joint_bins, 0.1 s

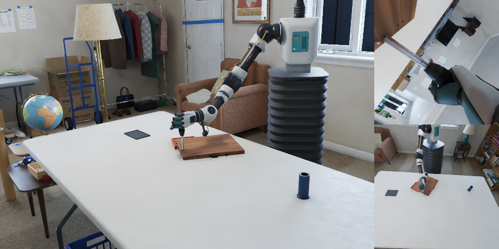R joints 14 34 43 -94 -33 49, 481 -664 160, 3 -100 -5, 100 3 1, 0, tips 34 65 102, 20 38 68, 6 37 67, -9 34 62, -23 34 57. Torso joints 420. Base. Camera 2206 -254 692, -94 -17 -29, -17 98 -4

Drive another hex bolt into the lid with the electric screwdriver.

128 128 127 127 128 129 0 128 128 128 128 128 128 128 128 128 128 128 128 128 128 128 128 128 128 128
